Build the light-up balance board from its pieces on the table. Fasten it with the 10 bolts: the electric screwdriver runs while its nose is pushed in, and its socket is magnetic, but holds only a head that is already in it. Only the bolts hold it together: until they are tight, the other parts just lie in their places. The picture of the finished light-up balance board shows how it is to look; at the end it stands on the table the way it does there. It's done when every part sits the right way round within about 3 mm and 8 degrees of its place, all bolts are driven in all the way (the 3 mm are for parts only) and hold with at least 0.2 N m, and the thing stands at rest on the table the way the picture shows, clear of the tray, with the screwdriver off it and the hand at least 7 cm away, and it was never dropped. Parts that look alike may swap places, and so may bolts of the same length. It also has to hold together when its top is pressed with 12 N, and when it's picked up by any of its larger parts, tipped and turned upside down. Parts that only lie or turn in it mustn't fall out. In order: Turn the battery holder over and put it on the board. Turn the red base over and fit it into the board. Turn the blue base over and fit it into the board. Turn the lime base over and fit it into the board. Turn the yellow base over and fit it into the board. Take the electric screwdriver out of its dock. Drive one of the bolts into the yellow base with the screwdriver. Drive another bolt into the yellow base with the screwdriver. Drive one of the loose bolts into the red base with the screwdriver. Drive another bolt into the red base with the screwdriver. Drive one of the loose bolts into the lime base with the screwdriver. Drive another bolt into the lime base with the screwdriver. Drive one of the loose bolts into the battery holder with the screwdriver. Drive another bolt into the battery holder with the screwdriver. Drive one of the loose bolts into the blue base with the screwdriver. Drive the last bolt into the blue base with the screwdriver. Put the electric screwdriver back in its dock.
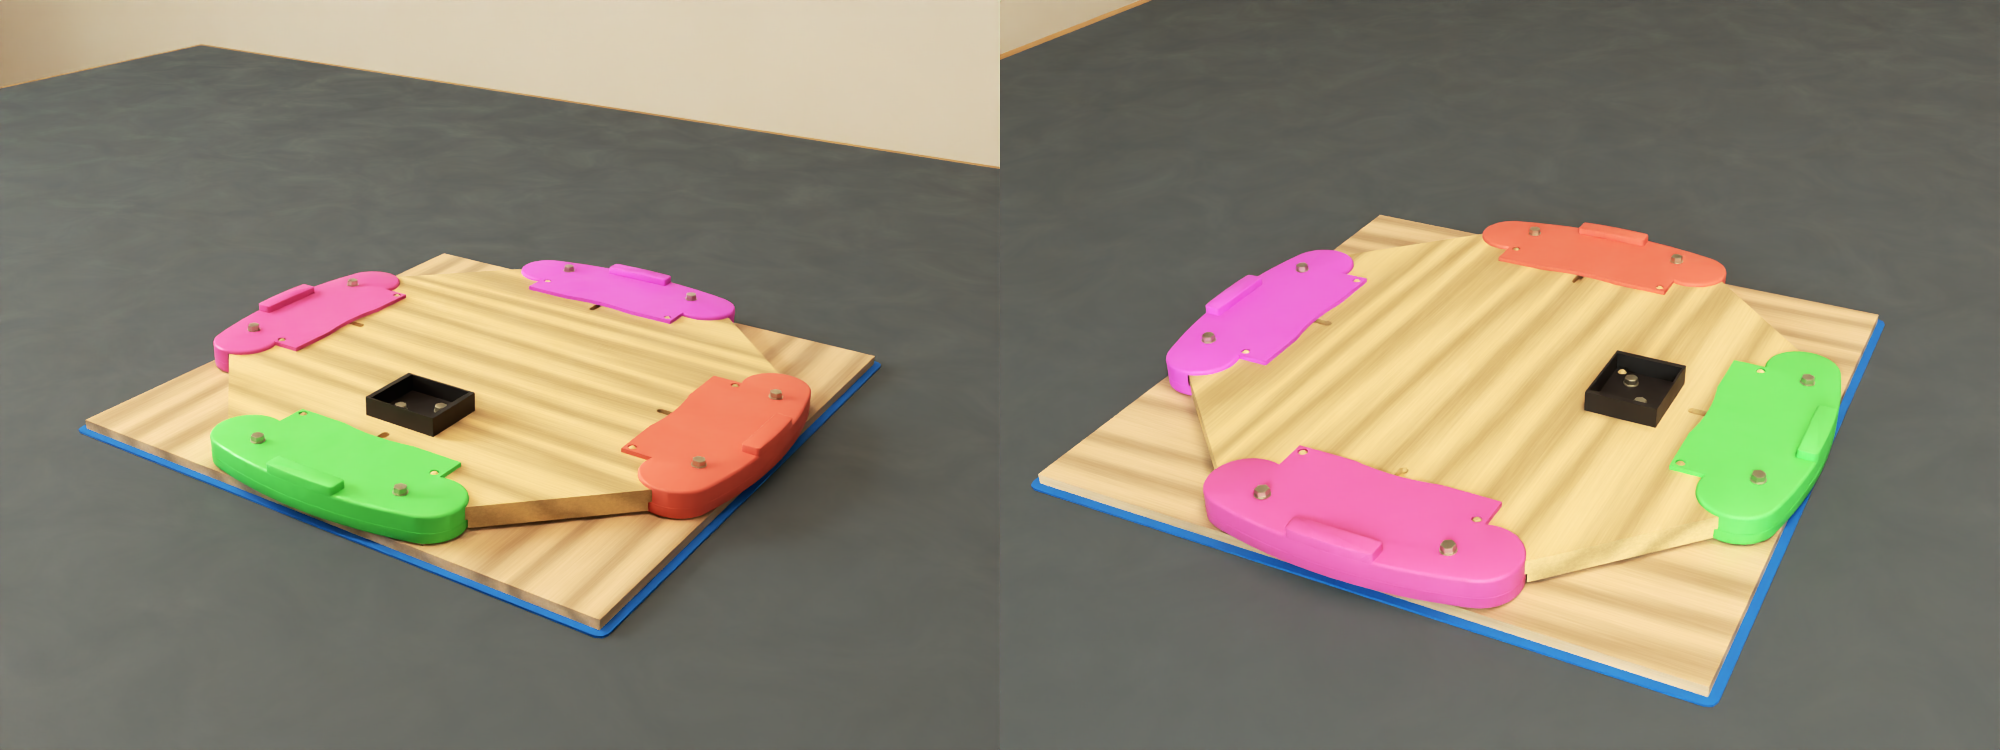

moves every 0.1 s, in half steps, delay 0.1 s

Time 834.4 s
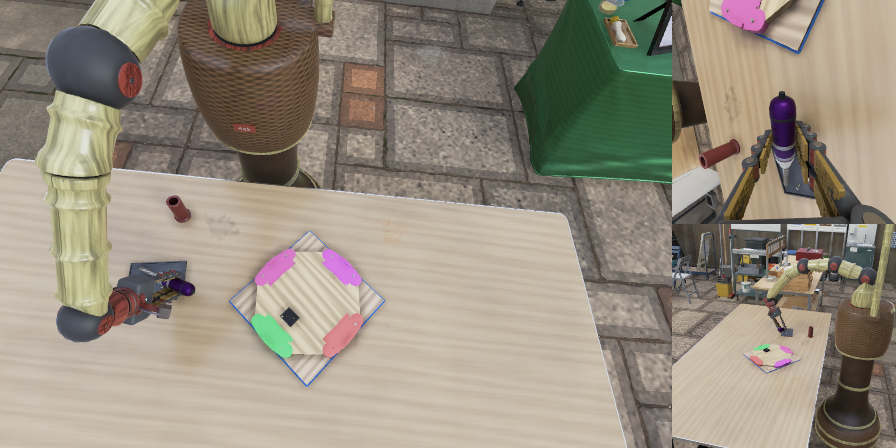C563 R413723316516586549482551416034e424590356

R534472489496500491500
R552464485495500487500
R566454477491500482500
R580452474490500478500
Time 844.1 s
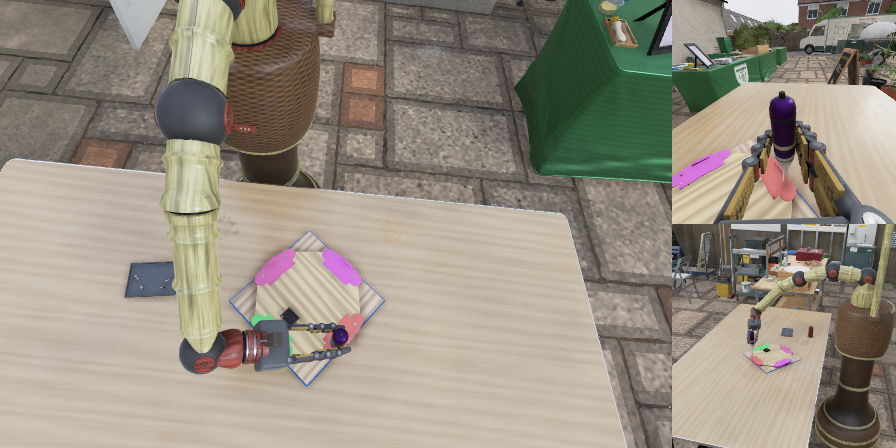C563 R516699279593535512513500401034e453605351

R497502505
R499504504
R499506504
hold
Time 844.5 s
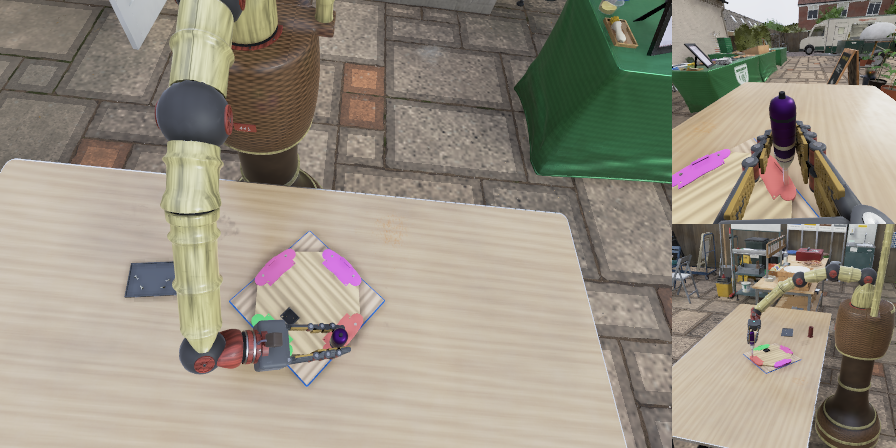C563 R515699279593535512513500401034e453607351

hold
hold
R499502504
hold
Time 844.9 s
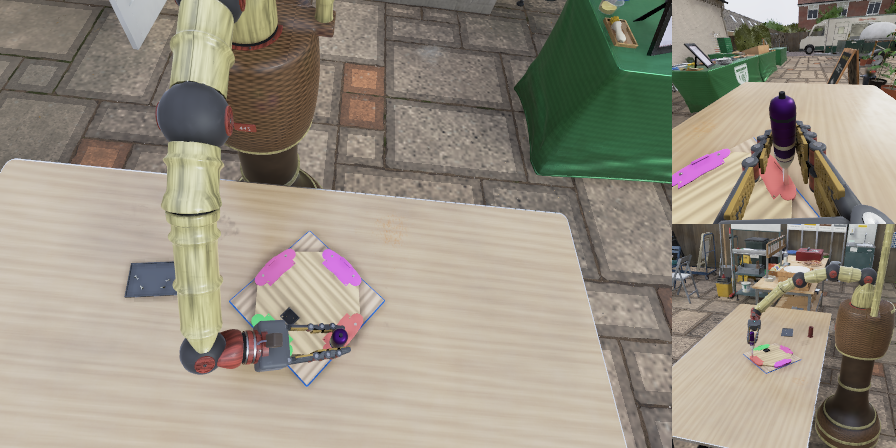C563 R515700279593535512513500401034e453607351

hold
R499502504
hold
hold
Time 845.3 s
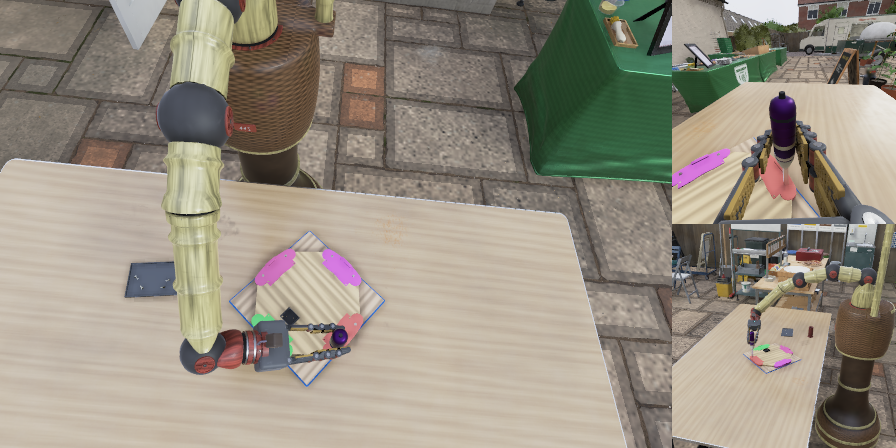C563 R515700279593535512513500401034e453607351

R499502504
hold
hold
hold
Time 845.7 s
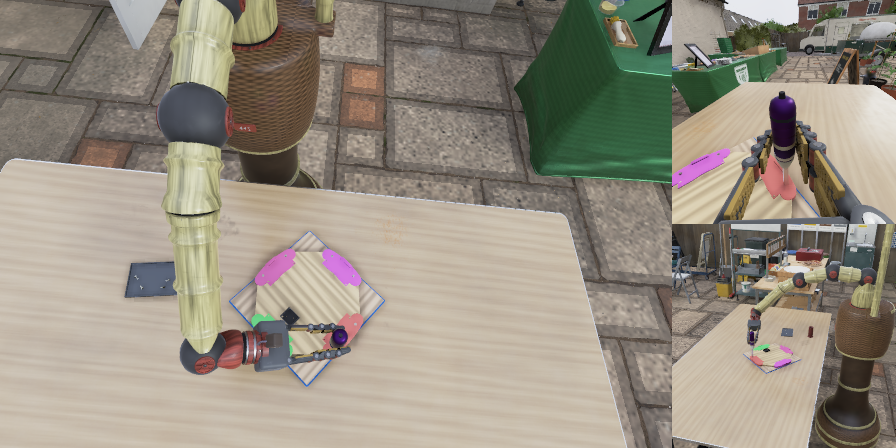C563 R515700279593535512513500401034e453608351

hold
R497502503
hold
hold
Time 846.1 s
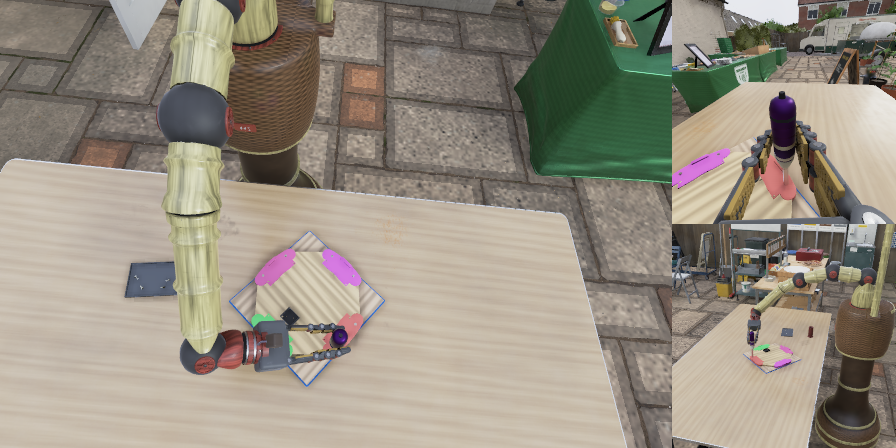C563 R515700279593535512513500401034e453608351

R499502504
hold
R499502504
hold
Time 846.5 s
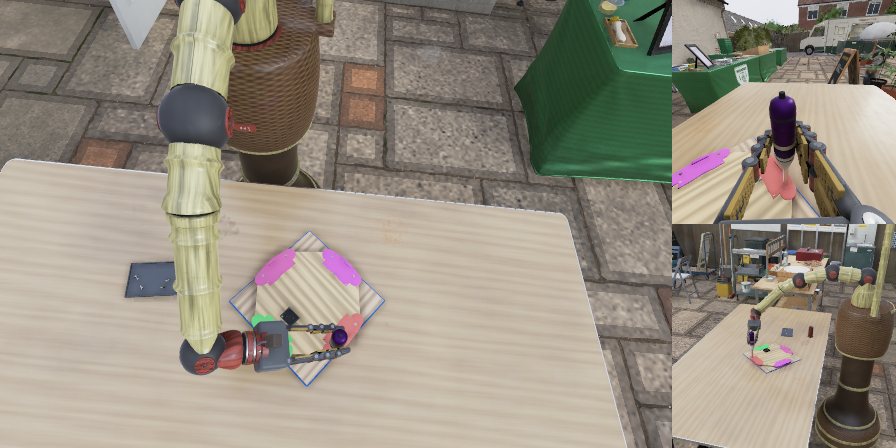C563 R515700278593535512513500401034e453608351

hold
R499502504
hold
hold
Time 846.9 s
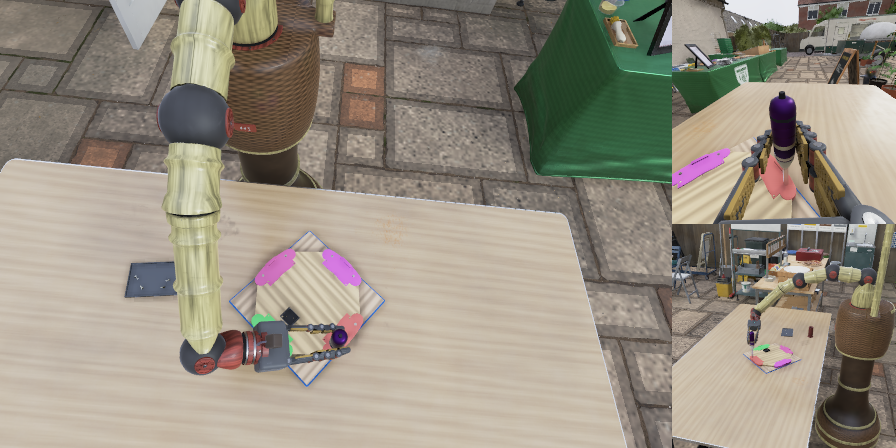C563 R515700278593535512513500401034e453608351

hold
hold
R499502502
hold
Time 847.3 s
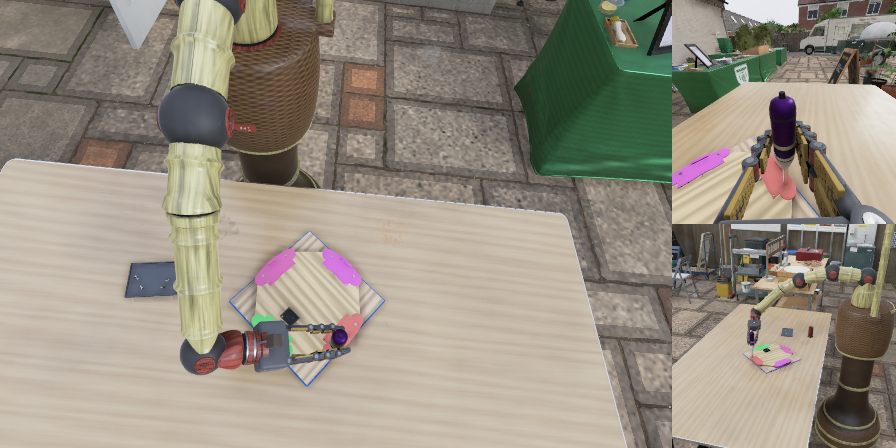C563 R515700278593535512513500401034e453608351

R497502505
hold
R499504504
R499504504
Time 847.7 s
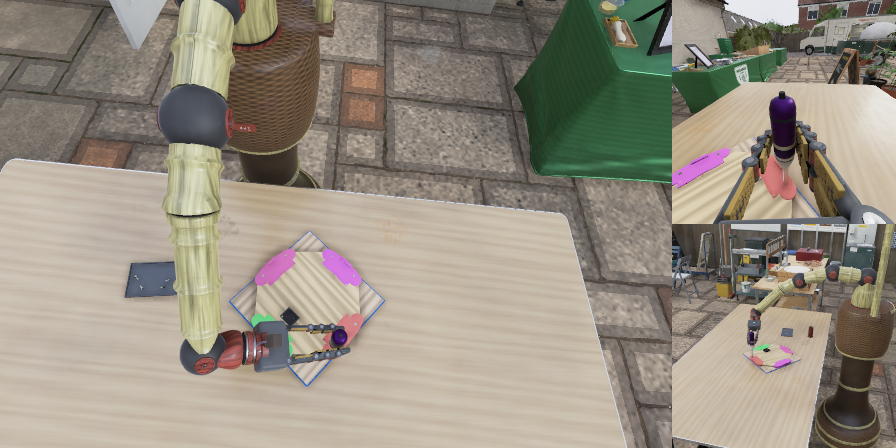C563 R515700279593535512513500401034e453608351

hold
hold
hold
hold
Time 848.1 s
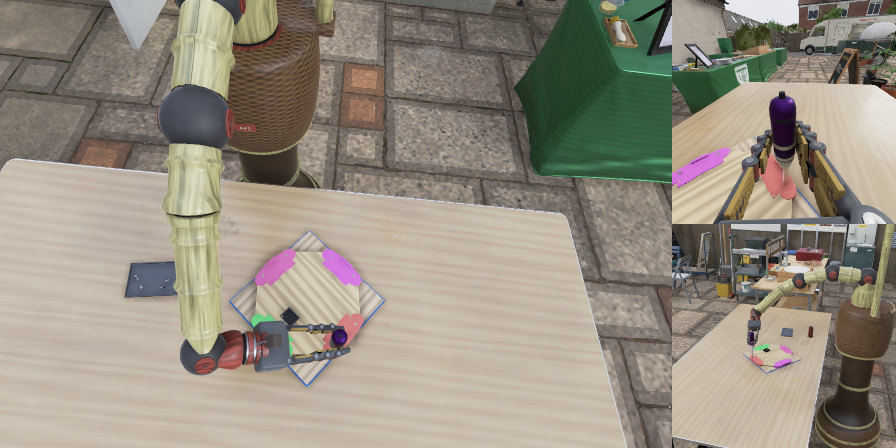C563 R515700279593535512513500401034e453609351

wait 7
R499498504
R499494504
R499490504
R499486504
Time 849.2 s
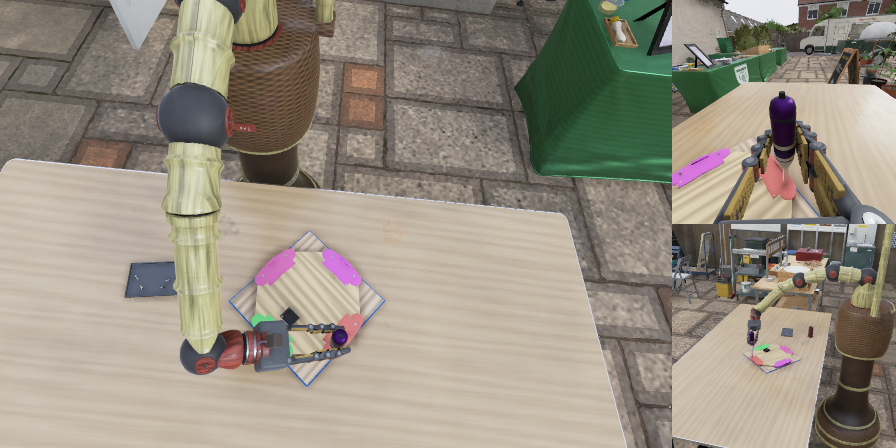C563 R515700279593535512513500401034e453607351

R499478504
R499470502
R499466502
R498474507
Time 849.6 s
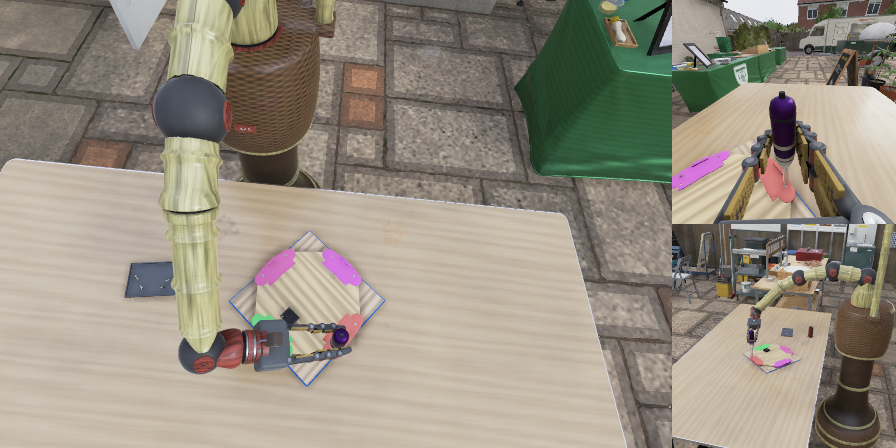C563 R516696278593536512513499401034e453603351

R499478504
R498482500
R499490502
hold
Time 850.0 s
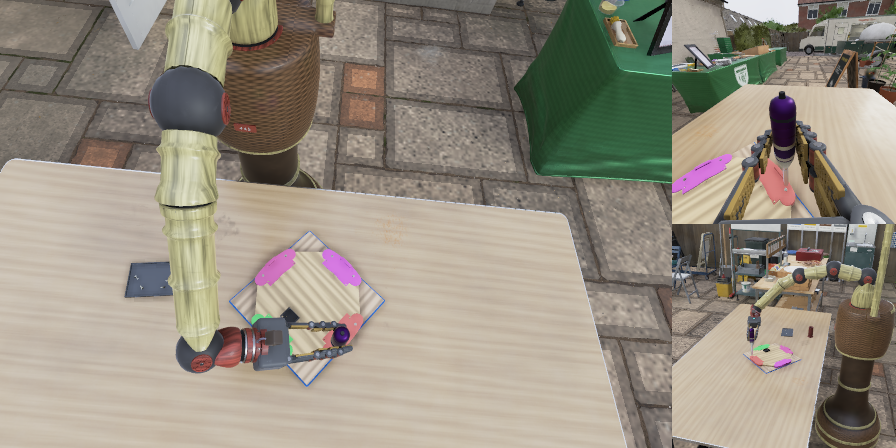C563 R516693278593535512513499401034e453600351

hold
hold
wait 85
R493494504
R483492508500504500500
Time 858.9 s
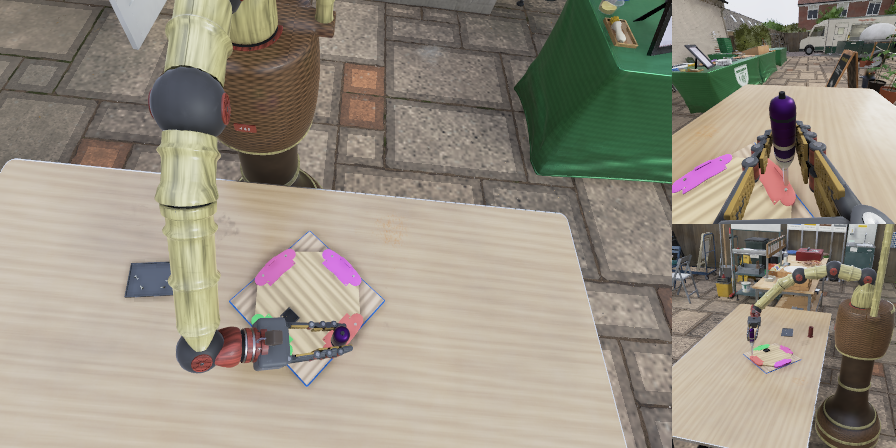C563 R516694279593535512513499401034e453600351

R468492514500508500500
R449490519500514500500
R428490524500518500500
R410490529500524500500
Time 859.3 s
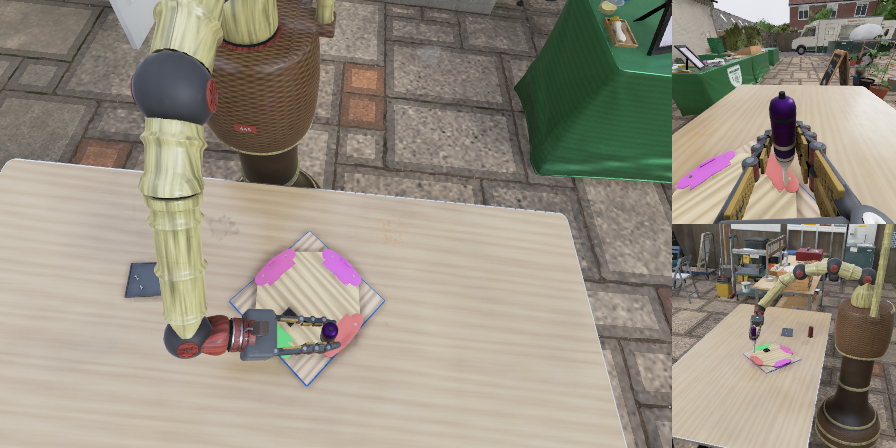C563 R506693282593536502503499400034e446591353

R401494531502526500500
R399494531502526500500
R400496529500526500500
R400496529500526500500
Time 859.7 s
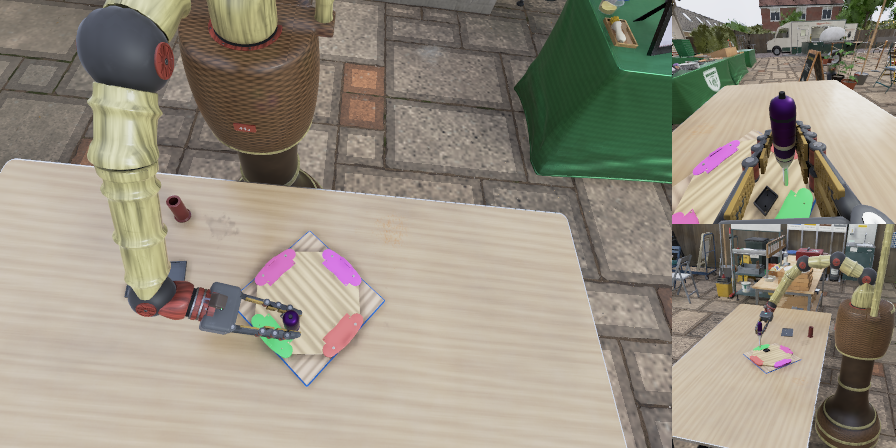C563 R487693287592535486485500401034e436583356

R399498531500526500500e434478518
R399494531500528500500
R398494529500528500500
R401500535502528500500
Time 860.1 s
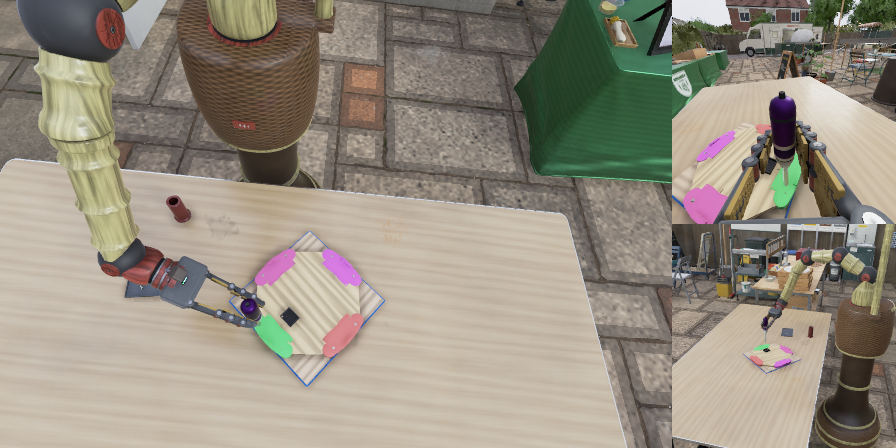C563 R466692293587536467465499406034e423575362

R403496532500528500500
R402496530500526500500
R402496529500526500500
R403498526500528500500
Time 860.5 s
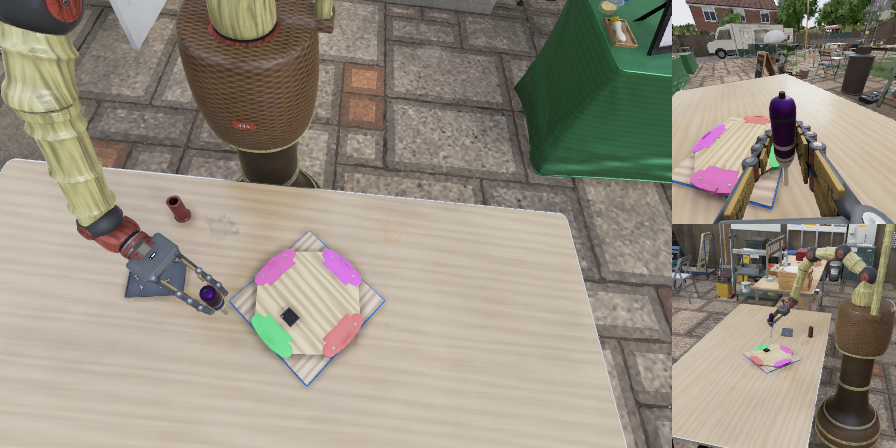C563 R444693300579535450447500415034e410571369

R404496528500528500500
R404498530500528500500
R402498530500528500500
R403498532500528500500
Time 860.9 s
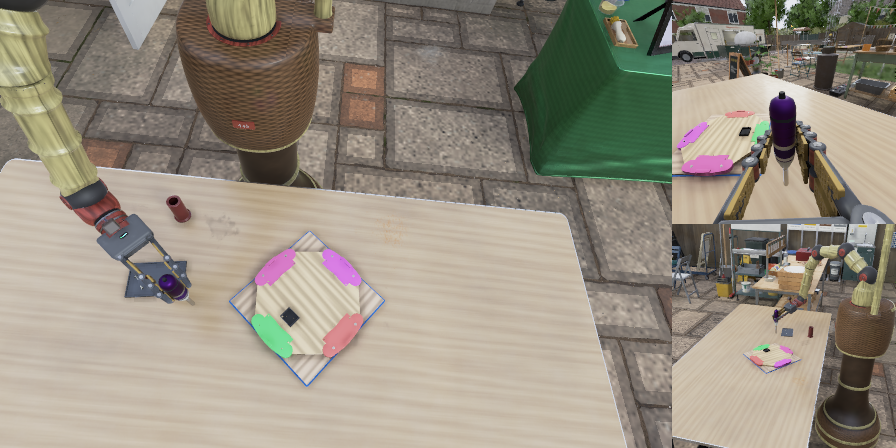C563 R423693306567535435430500428034e398570378

R402496530500528500500
R404500530500528500500
R410504529500528500500
R419508524500526500500
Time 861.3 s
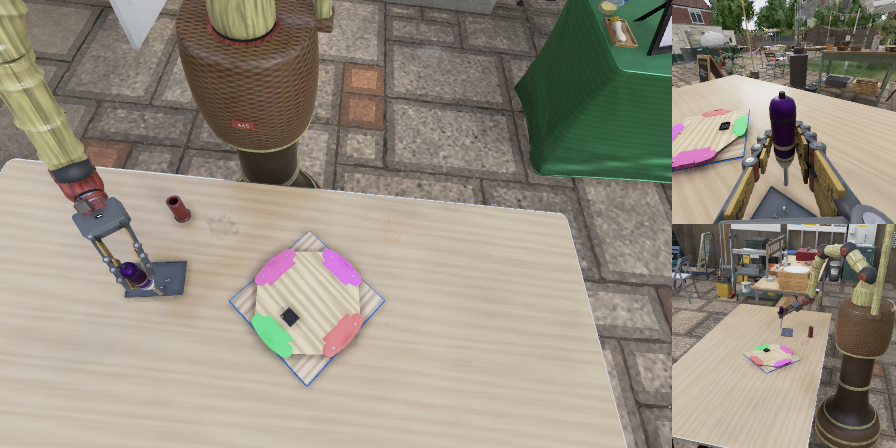C563 R400694313550535421416500446034e386569389

R433510519500520502500
R453514512500514502500
R473514509500510500500
R491510506
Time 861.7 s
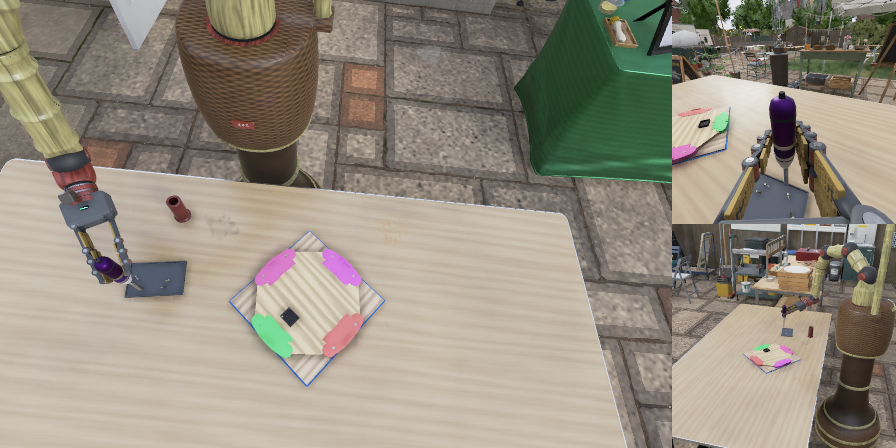C563 R389697316541536416410500456034e382571393

R501504504
hold
hold
hold
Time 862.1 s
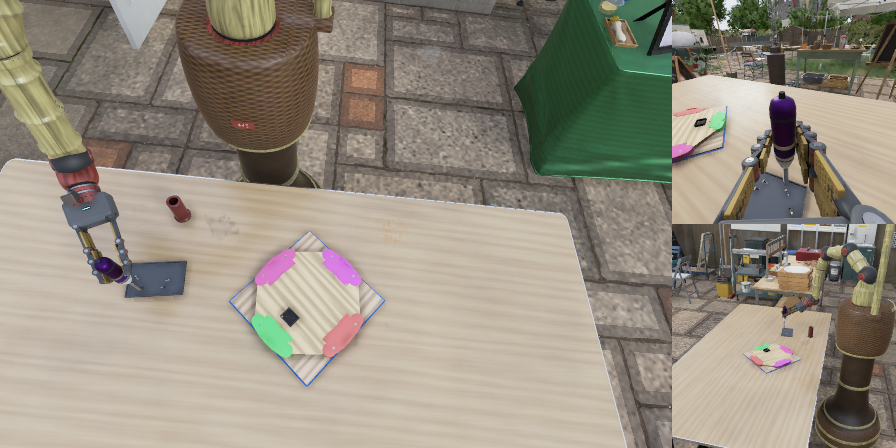C563 R388699316540535415410500457034e381573394

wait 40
R501498504
R500504506
R498506509
R498508509
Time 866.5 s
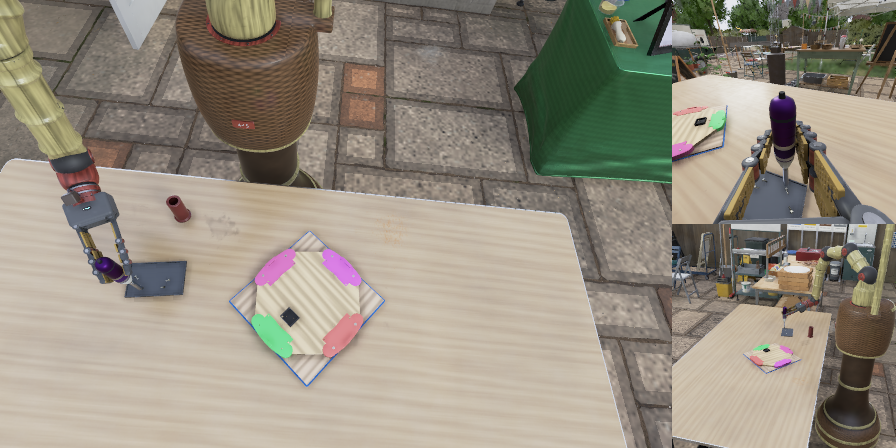C563 R388700317540535416410500457034e380575394

R498506509
R500506506
R499504504
R500502502
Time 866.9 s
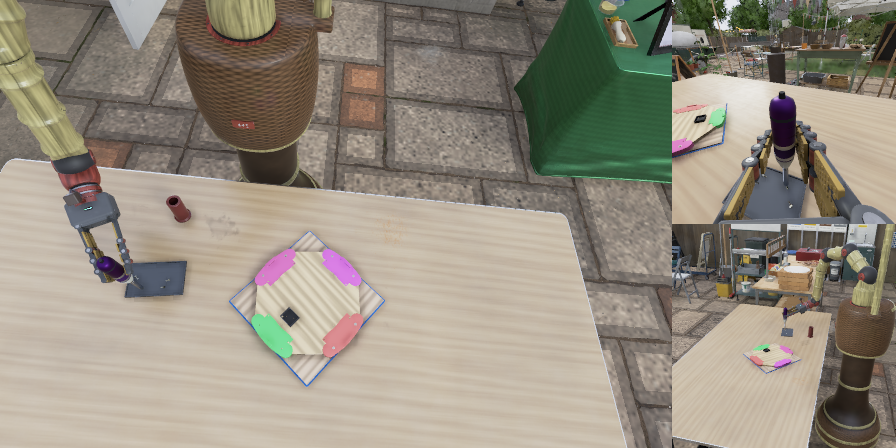C563 R387703318540535416410500457034e379577394

R502500501
hold
R501500504500496502500
R499500504500488500500
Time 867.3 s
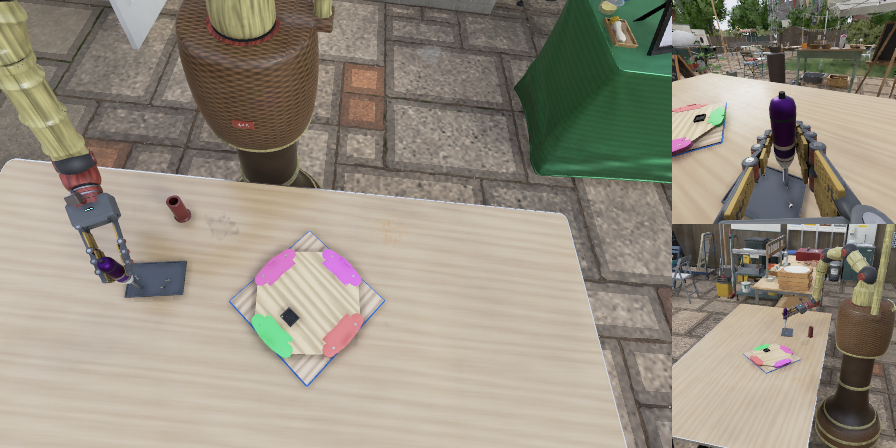C563 R387703318541535416410500456034e379577394

R495500503500478500500
R493498504500470500500
R491498504500466502500
R491500506499464502500
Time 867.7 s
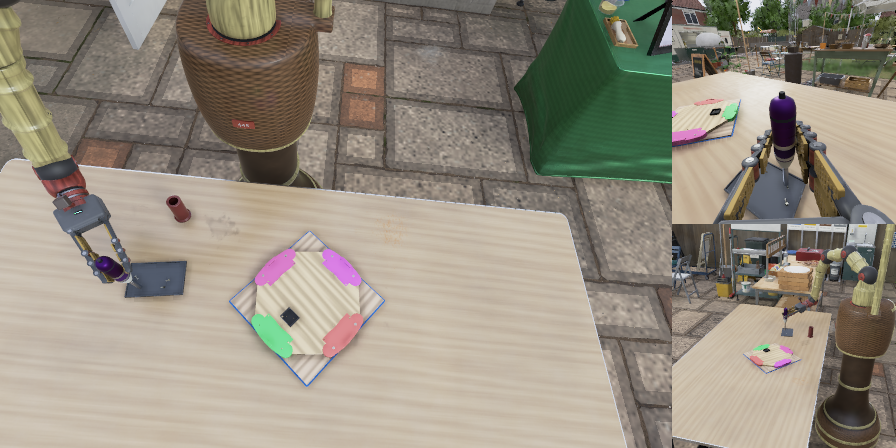C563 R386703318555535424419500442034e376580395

R491500506499464502500
R491498506500464502500
R491498506500466502500
R491498506500466502500
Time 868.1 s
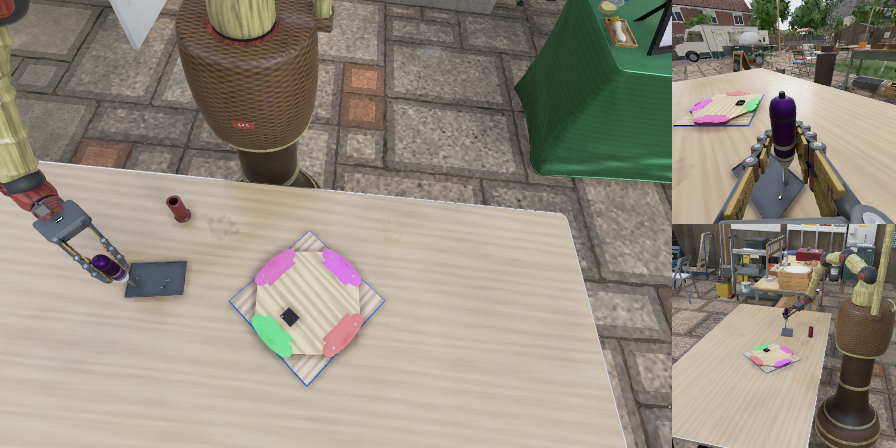C563 R384703319573535441437500423034e373587394

R491500506500464502500
R491498506499464502500
R494500508499468502500
R496500507500474502500
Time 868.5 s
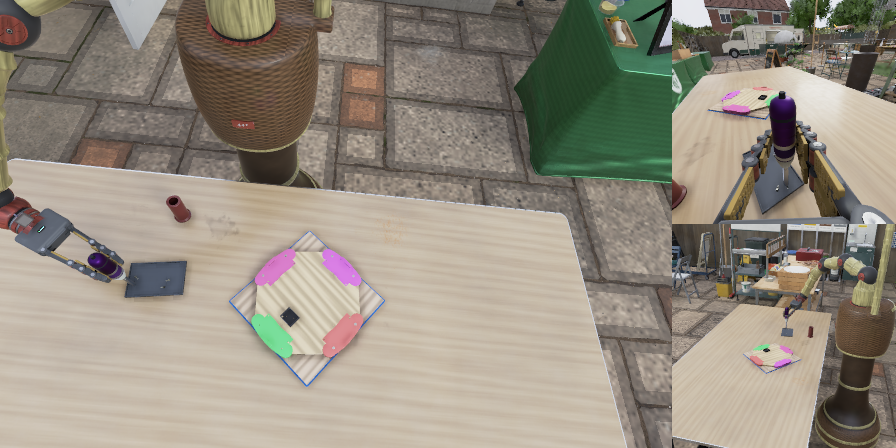C563 R381703320585535461458500409034e373596391

R499498504500482502500
R503496503
R503494503
R503492503
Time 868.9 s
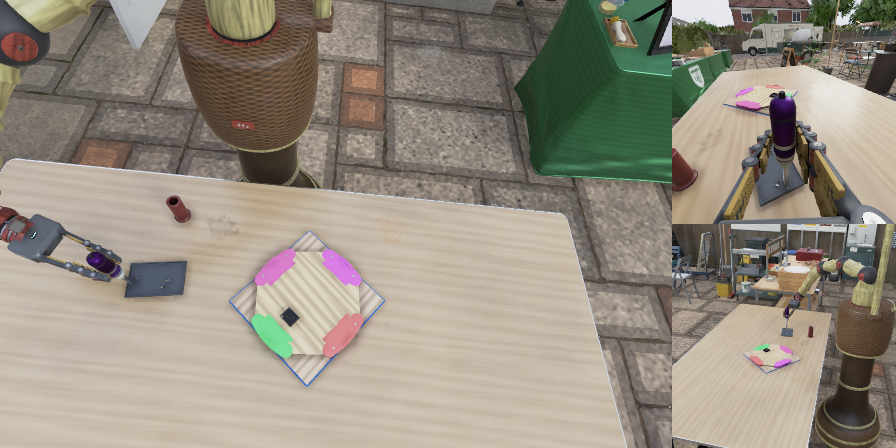C563 R381703320589535470468500405034e373602389

R503488503
R503484503
R502482501
R504486501500498500500
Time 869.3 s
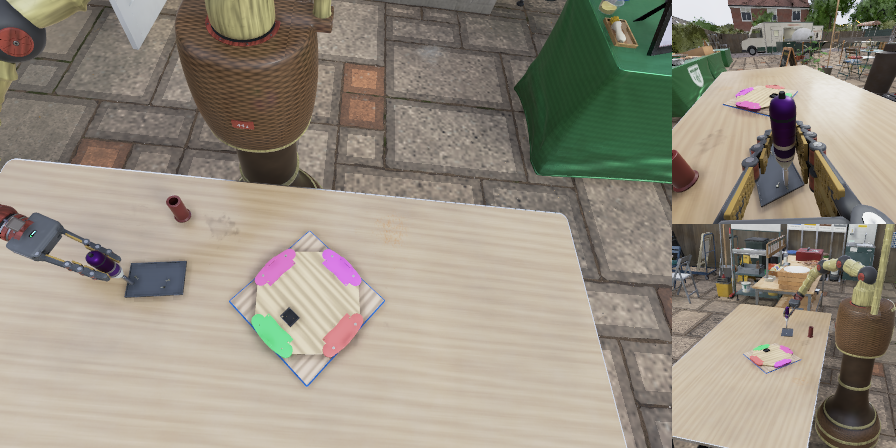C563 R381702320588536470468499405034e373600389

R510488500503496503500
R514490499504492509500
R521490495506488515500
R529492493509484518500
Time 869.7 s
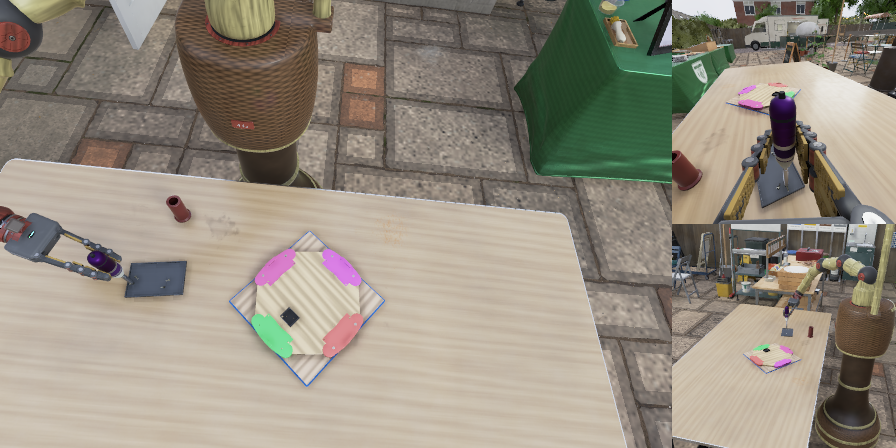C563 R382701320588540474472500404034e374597388

R535494491512480522500
R537498493513480526500
R537500493511480526500
R535500493513480526500
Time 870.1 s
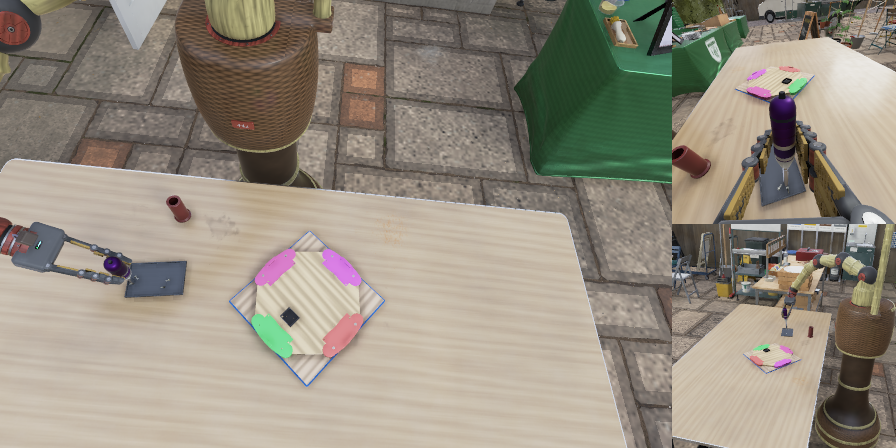C563 R390701318582556490485505401034e381588381

R535502493513478526500
R535502493513478526500
R538506497513478526500
R536508497513480526500
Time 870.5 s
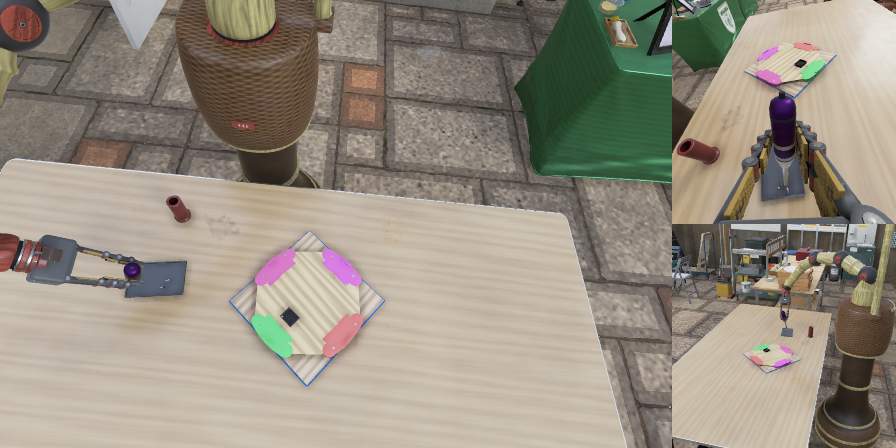C563 R398703316569572511500514401034e394580372

R535510500512480524500
R533510502512480524500
R532510504513478526500
R534512506511478526500
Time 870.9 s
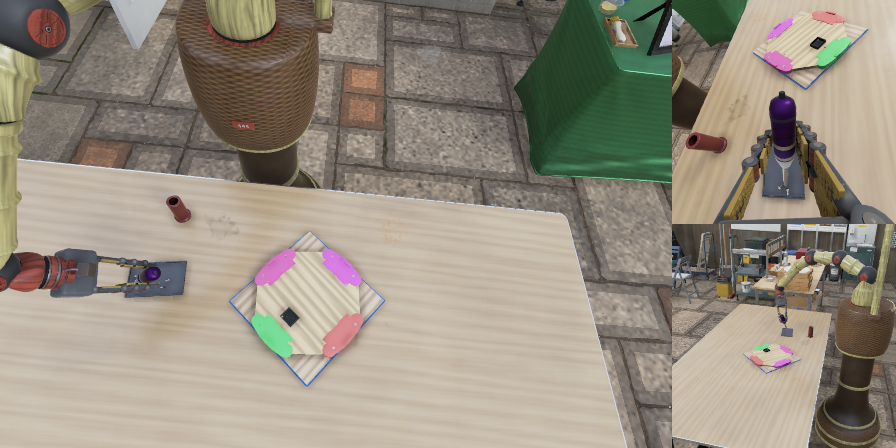C563 R404706316554580525510523403034e402578367

R534516506511480526500
R533518508513480526500
R530520511515480525500
R526520514513478526500
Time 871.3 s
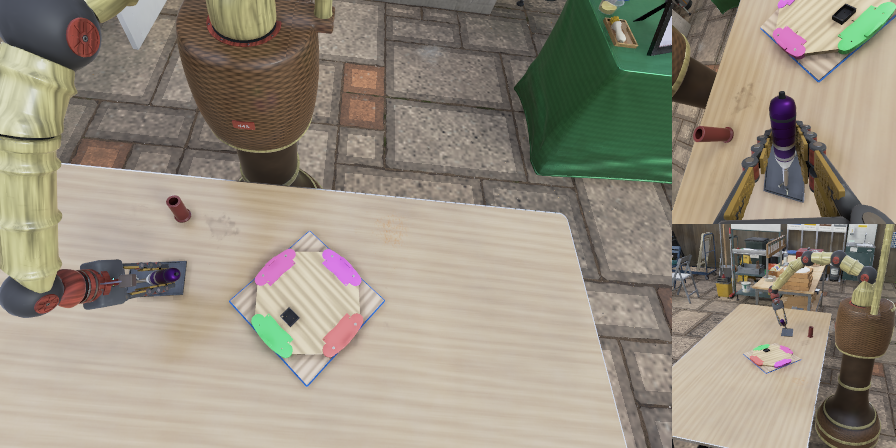C563 R411711317534586539519535408034e414578361

R524520515512478524500
R524518513512480524500
R524520515513480526500
R522524515513480526500
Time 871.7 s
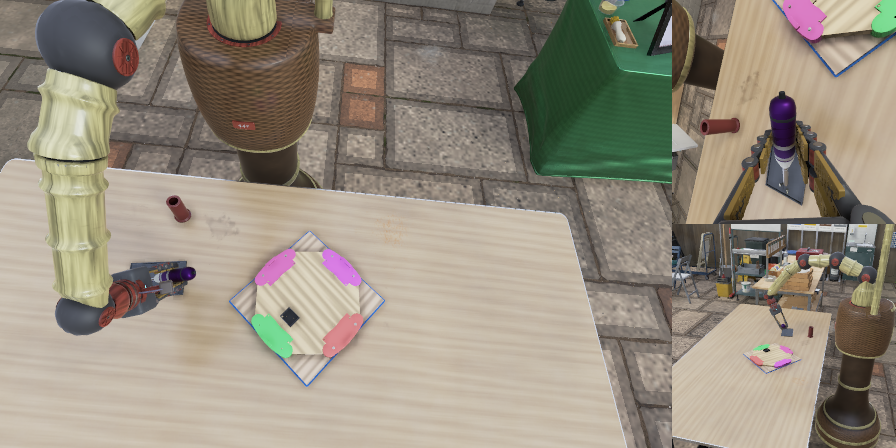C563 R416716319511585551525547415034e425582357

R518522514510482522500
R514518513509484518500
R509512512505488513500
R506508509504492509500
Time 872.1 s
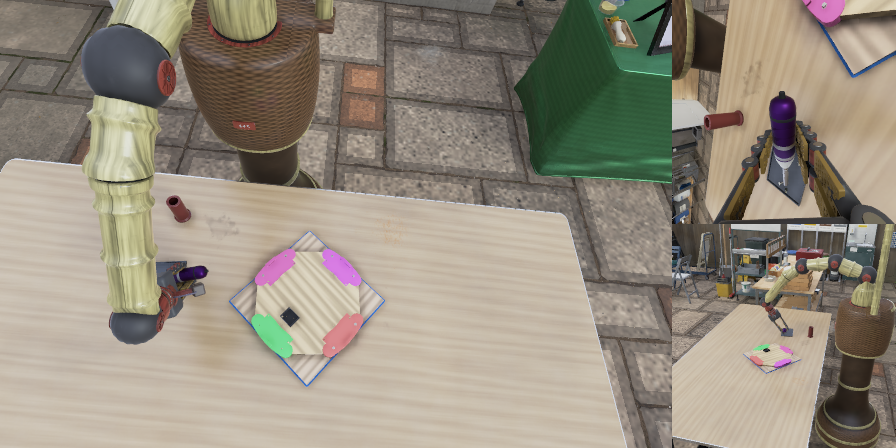C563 R419722322491581557527557423034e436587354

R503502505
hold
hold
hold
hold
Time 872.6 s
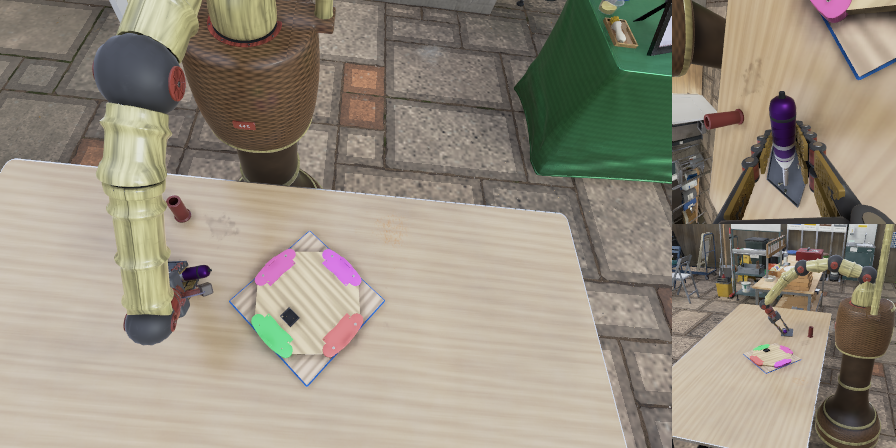C563 R420723322488580558528559424034e439590353

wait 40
R499496502
R490498502500500502500
R482500500
R480500501
R482500502
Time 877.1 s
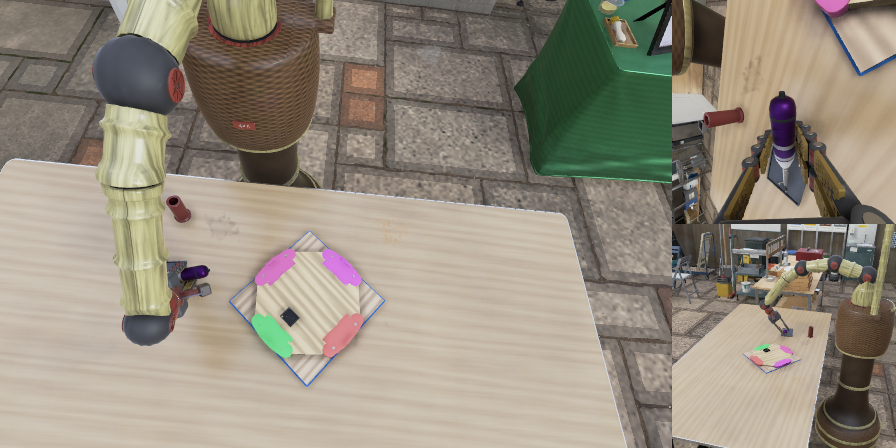C563 R418724322487580559527560424034e438591353

R486500503
R490500500
R492498500
R494498501
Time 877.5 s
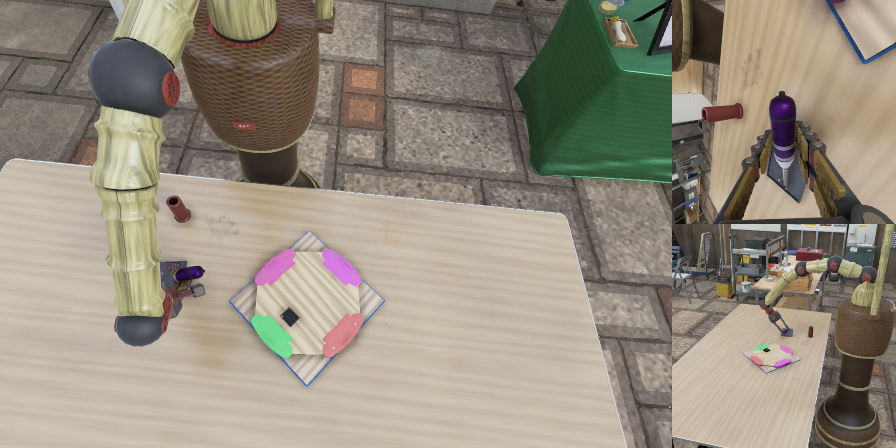C563 R415725322487580559527560424034e436592353

R492498502
R490496502
R492496502
hold
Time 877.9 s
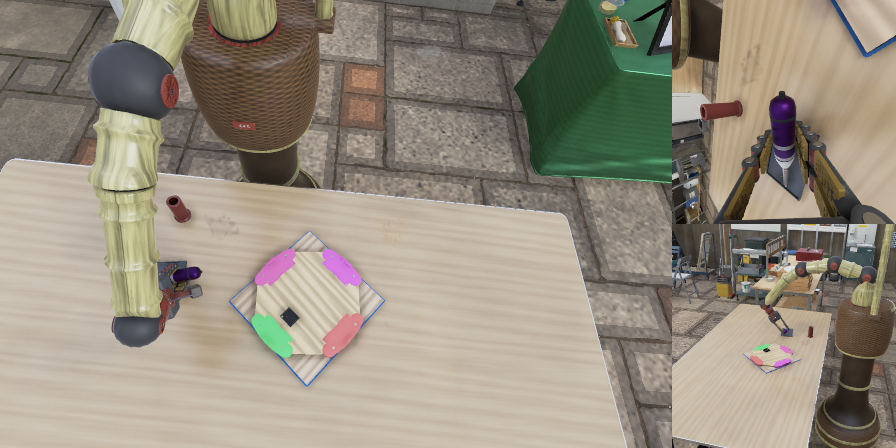C563 R413725322487580559527560424034e435593354

R499496502
R499496502
R497496503
R497498503
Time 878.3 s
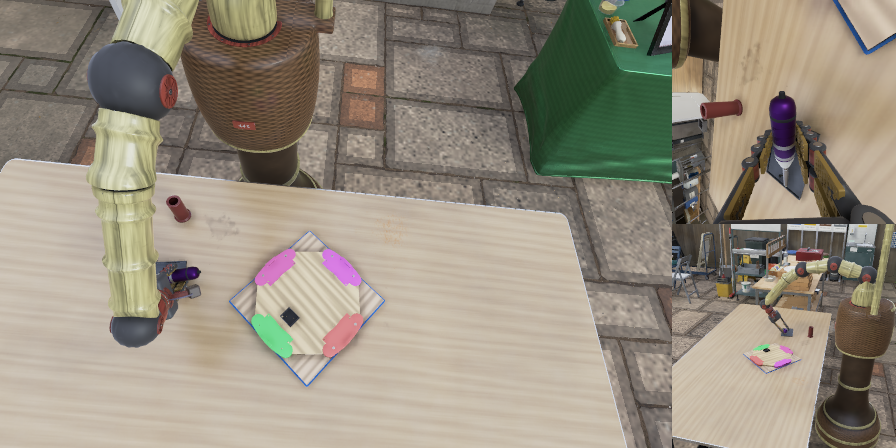C563 R413725322487580559527560424034e435593354

R497498503
R497496503
hold
R499494502
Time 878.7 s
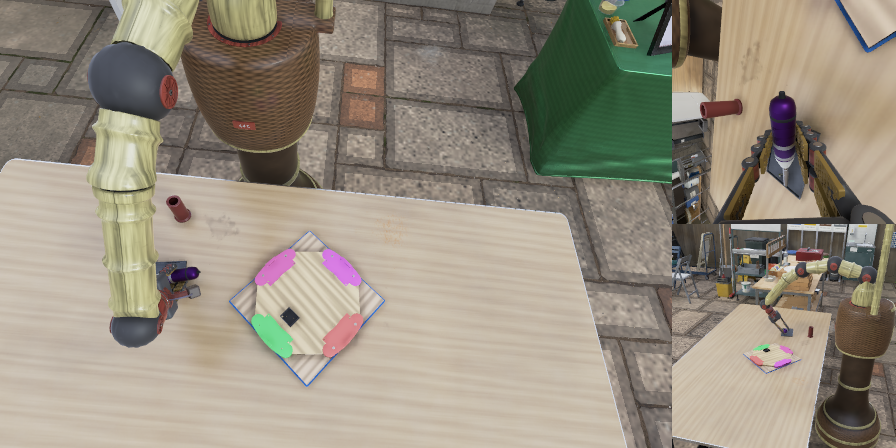C563 R412725322487580559527560424034e435594354

R501494504
R503492503
R507490504
R513490503
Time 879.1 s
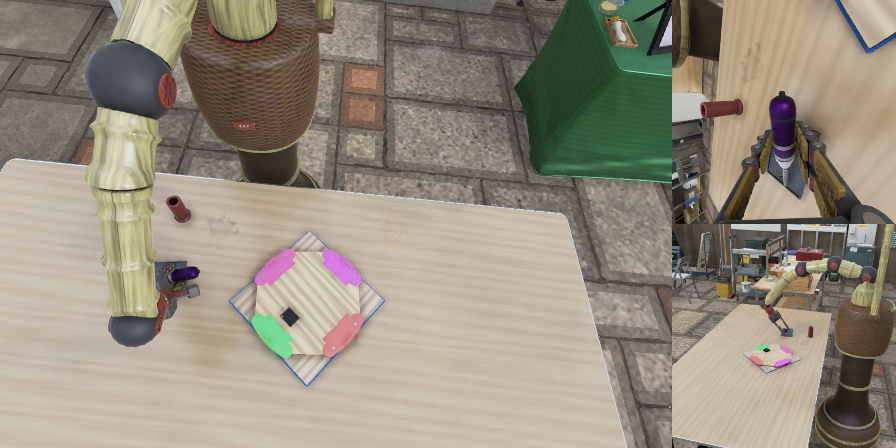C563 R412725322487580559527560424034e435593354

R517488504
R517488504
R517488502
R517490502
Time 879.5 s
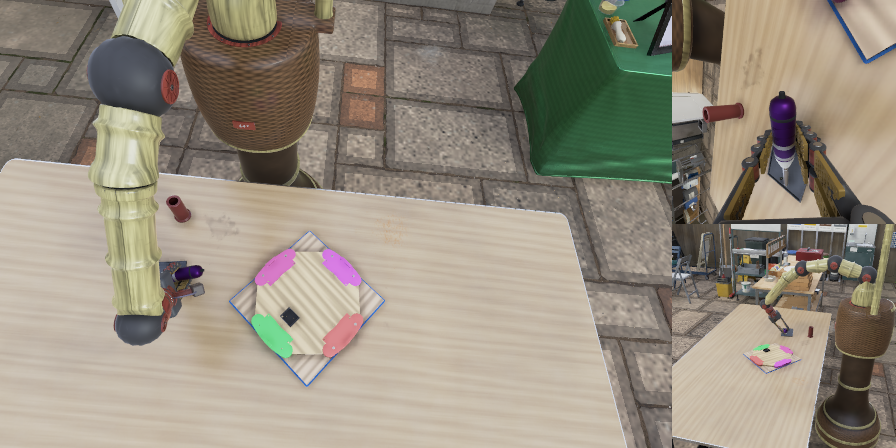C563 R415724322487580558527559424034e436591354

hold
hold
hold
hold
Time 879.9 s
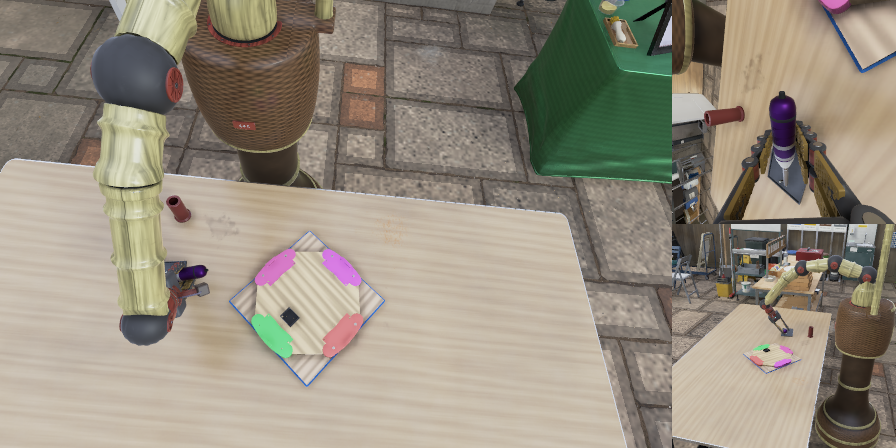C563 R418723322487580559527560424034e438590353

hold
hold
hold
hold
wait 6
